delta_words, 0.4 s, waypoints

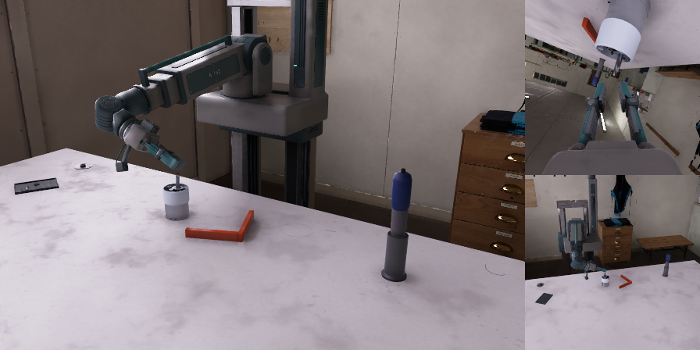R -214 383 1160, 78 43 -45, 30 38 88, 22. Base. Camera 515, 0 34 94, 100 0 0

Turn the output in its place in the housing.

R right 3 up 6 tipnear 6 ccw 14 tipleft 24
